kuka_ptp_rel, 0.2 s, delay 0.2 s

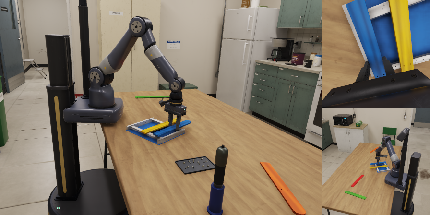R joints 24 47 90 0 44 111, 472 -185 46, -2 1 -100, -71 71 2, 37. Torso joints 472. Base. Camera 345 -1366 522, 5 95 -30, 100 -4 4

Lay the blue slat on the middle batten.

PTP_REL {A1 -0.03, A2 0.33, A3 -0.13, A4 0.00, A5 -0.20, A6 0.03}
GRIP(29.9)
